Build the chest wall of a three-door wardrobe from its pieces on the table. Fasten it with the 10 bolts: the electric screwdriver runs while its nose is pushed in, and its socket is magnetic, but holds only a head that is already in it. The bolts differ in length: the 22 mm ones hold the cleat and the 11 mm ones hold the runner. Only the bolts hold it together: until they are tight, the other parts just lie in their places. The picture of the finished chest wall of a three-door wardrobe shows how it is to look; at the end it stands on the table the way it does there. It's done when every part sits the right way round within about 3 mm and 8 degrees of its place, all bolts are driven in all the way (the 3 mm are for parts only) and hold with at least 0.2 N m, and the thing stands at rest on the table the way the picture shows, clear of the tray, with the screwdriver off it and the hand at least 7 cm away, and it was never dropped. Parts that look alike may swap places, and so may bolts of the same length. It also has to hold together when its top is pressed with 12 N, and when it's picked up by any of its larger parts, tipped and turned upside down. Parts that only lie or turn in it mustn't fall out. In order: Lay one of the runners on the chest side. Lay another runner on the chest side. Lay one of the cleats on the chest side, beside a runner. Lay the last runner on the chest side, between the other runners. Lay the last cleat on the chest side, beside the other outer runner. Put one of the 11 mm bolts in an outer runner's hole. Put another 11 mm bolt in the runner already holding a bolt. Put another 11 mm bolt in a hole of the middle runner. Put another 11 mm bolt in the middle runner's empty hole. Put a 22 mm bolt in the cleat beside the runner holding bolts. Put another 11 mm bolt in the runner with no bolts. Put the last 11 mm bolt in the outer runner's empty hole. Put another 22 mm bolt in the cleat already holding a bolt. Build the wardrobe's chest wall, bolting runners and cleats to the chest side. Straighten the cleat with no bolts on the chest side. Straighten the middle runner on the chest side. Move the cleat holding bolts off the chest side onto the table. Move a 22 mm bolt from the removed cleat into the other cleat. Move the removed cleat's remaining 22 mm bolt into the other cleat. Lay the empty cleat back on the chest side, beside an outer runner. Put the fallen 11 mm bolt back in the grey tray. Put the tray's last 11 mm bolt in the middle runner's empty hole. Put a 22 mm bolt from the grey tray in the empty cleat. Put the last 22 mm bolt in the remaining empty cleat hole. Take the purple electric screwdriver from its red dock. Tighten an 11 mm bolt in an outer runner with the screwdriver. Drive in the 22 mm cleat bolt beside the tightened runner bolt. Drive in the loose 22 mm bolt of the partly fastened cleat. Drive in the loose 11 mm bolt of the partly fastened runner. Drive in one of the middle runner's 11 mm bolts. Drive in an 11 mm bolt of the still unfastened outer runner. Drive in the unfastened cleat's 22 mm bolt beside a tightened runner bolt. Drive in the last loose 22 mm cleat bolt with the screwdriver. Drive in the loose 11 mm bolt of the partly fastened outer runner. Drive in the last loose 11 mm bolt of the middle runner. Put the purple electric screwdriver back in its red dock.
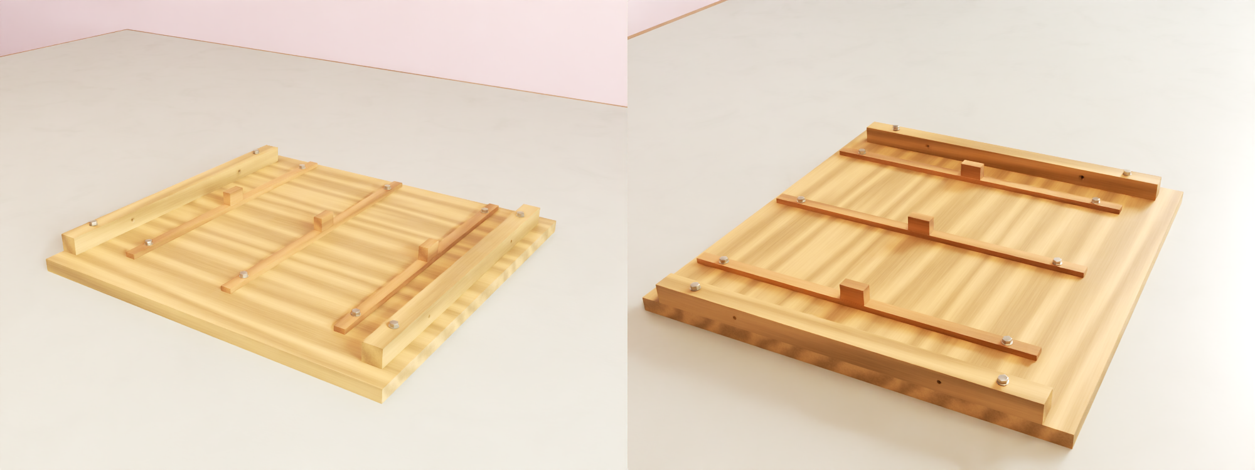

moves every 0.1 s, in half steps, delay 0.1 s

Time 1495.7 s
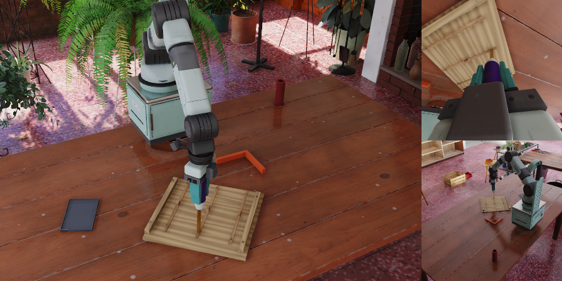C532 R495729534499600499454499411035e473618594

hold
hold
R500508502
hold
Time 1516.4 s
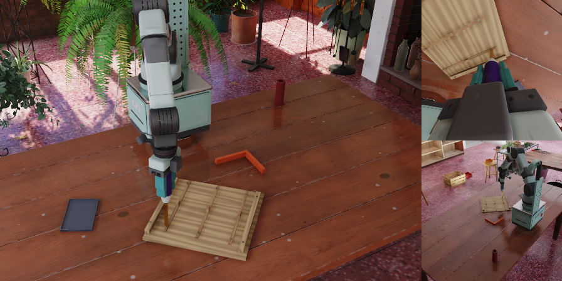C532 R470728541499600499454499411035e459611597

hold
hold
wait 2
R502504502
R502498502
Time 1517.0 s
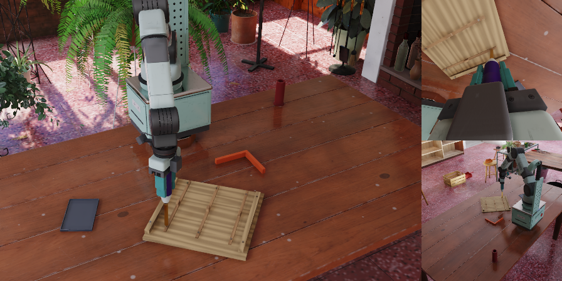C532 R470728541499600499454499411035e459611597

R502494502
R500494502
R500494500
R500496500
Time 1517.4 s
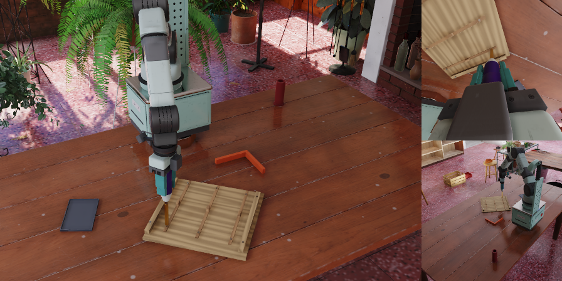C532 R471727541500600499454499411035e459611598

hold
hold
hold
hold
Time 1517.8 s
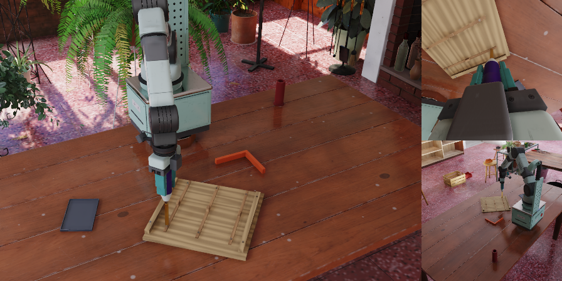C532 R471727541500600499454499411035e459611598

hold
hold
hold
hold
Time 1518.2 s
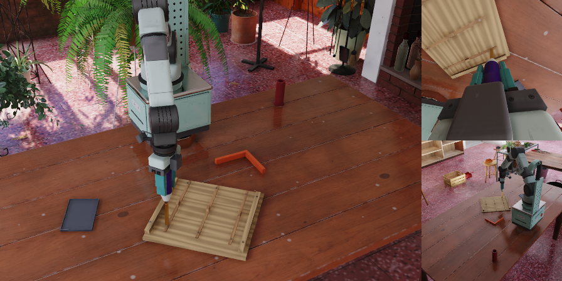C532 R471727541500600499454499411035e459611598

hold
hold
hold
hold
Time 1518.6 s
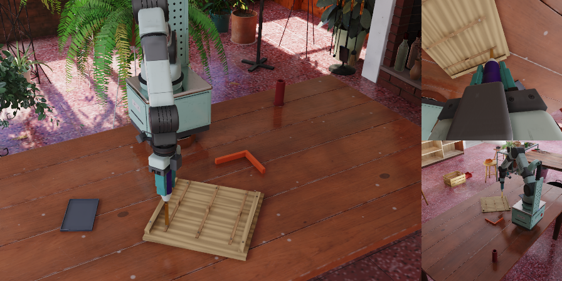C532 R471727541500600499454499411035e459611598

hold
hold
hold
hold
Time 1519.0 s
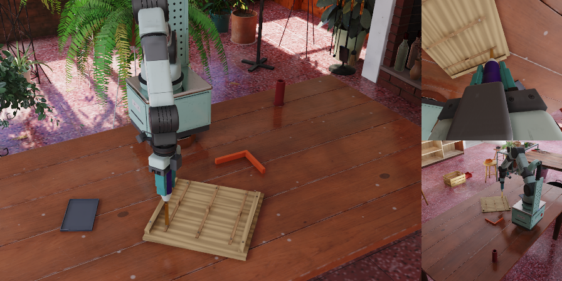C532 R471727541500600499454499411035e459611598

hold
hold
hold
hold
hold
R498496498
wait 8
R500500500
R500504500
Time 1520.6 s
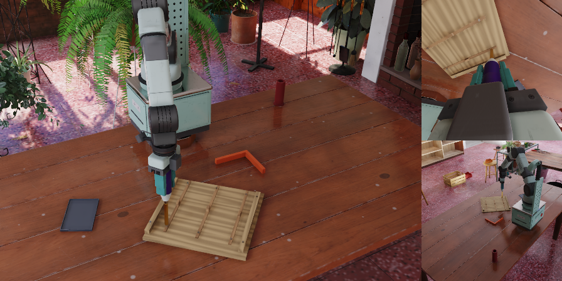C532 R470727541500600499454499411035e459611598

R500508500
R500510500
R500510500
hold
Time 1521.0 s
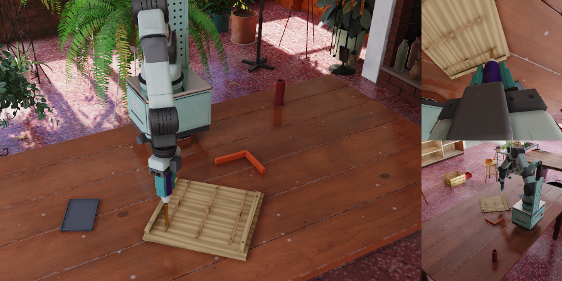C532 R470728541500600500454500411035e459611597

hold
R500506500
hold
R500506500
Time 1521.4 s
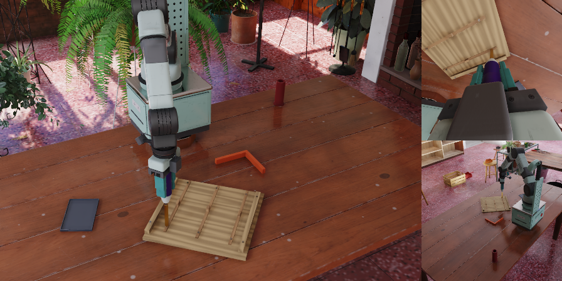C532 R470728541500600500454500411035e459612597

hold
R500506500
R500508500
hold
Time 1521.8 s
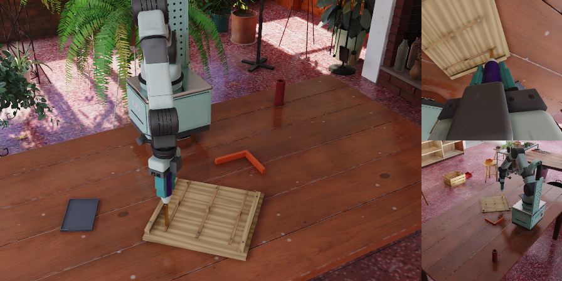C532 R470729541500600500454500411035e459612597

hold
hold
hold
hold
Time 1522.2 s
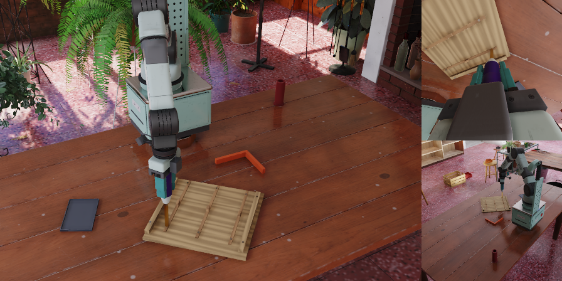C532 R470729541500600500454500411035e459612597

hold
hold
hold
hold
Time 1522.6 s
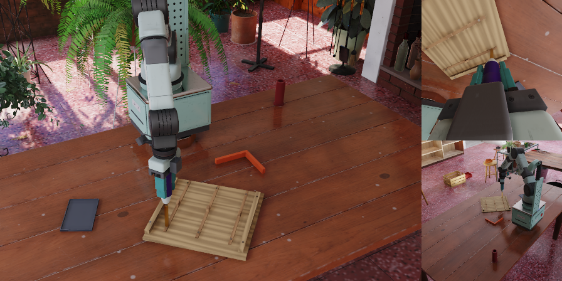C532 R470729541500600500454500411035e459612597

hold
hold
hold
R500506502
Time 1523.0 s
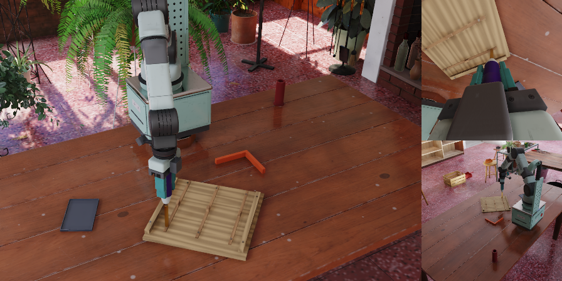C532 R470729541500600500454500411035e459612597

R500508502
hold
hold
hold
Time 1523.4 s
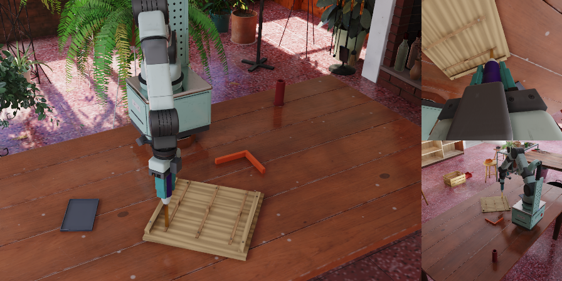C532 R471729541500600499454499411035e459612597

R498506502
R498508502
hold
hold
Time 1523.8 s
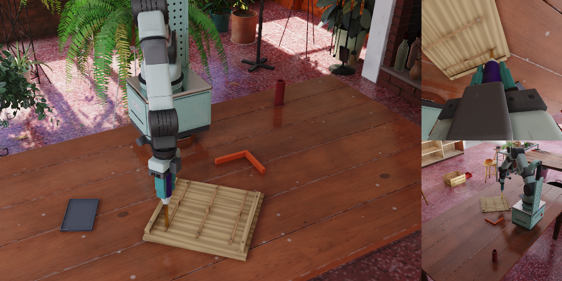C532 R470730541500600499454499411035e459612597

hold
hold
R500508502
hold
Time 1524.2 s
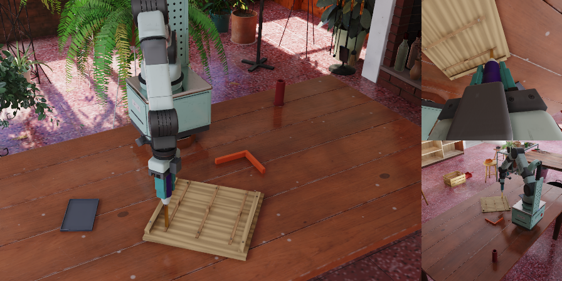C532 R470730541500600499454499411035e459612597

hold
hold
hold
hold
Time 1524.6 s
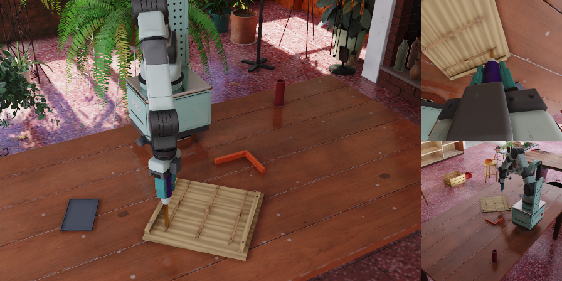C532 R470730541500600499454499411035e459612597

R500508500
hold
hold
hold
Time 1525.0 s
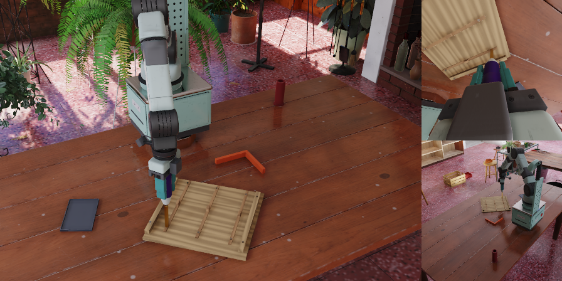C532 R470730541500600500454500411035e459613596

hold
hold
hold
hold
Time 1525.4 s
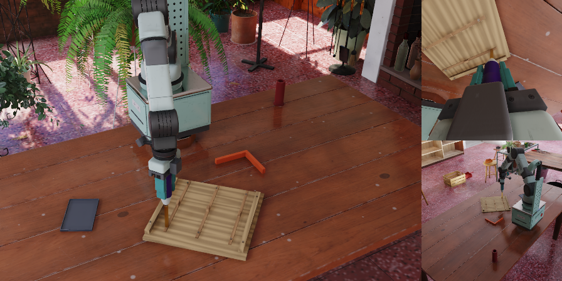C532 R470730541500600500454500411035e459613596

hold
hold
hold
hold
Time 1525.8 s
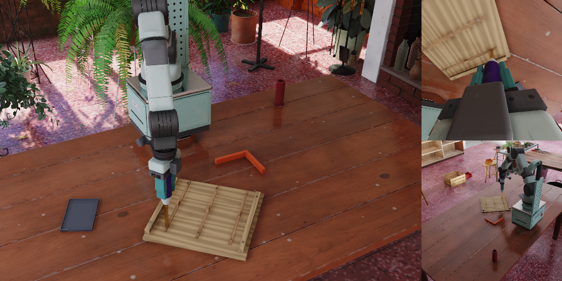C532 R470730541500600500454500411035e459613596

hold
hold
R498502502
R498496502
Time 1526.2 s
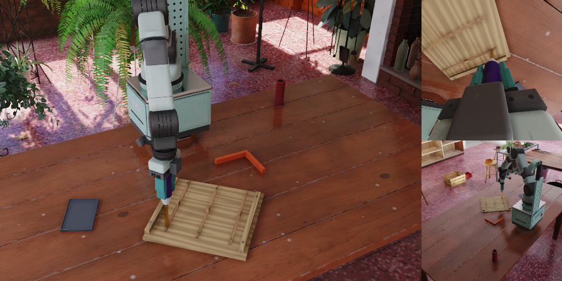C532 R470730541500600500454500411035e459613596

R498496502
hold
hold
hold
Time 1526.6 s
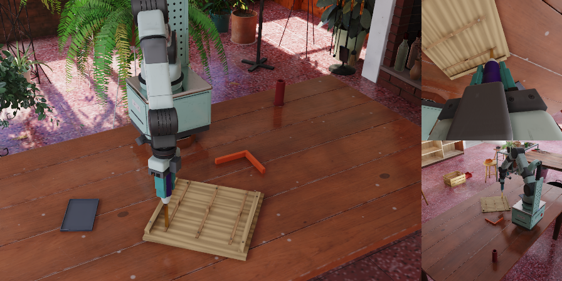C532 R470729541500600499454499411035e459612597

hold
hold
hold
R500502502
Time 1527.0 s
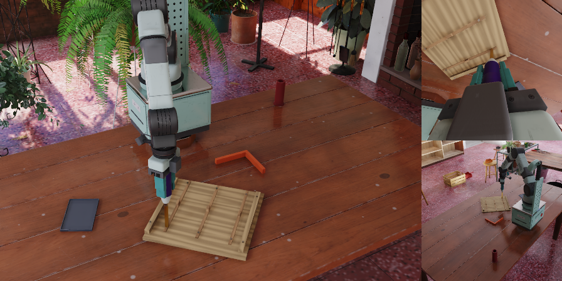C532 R470729541500600499454499411035e459612597

R500506502
R500510502
hold
hold
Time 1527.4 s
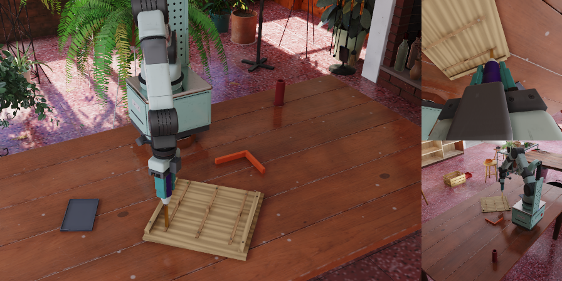C532 R470730541500600499455499411035e459612597

R500506500
hold
hold
R500508502
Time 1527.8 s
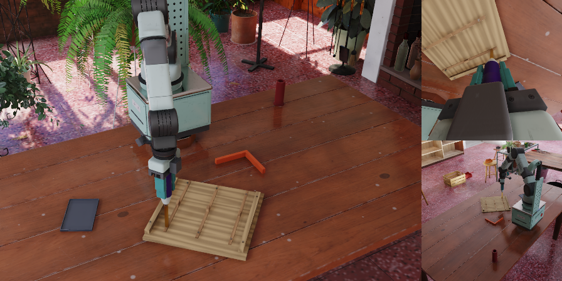C532 R470730541500600499454499411035e459612597

hold
hold
hold
hold
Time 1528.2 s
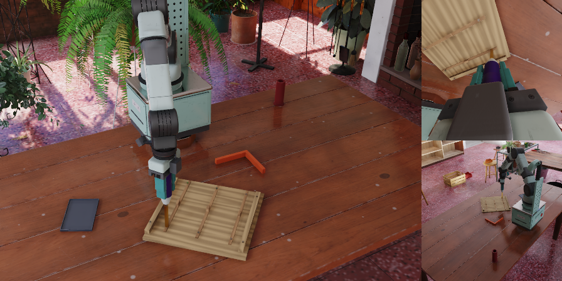C532 R470730541500600499454499411035e459612597

hold
hold
hold
hold
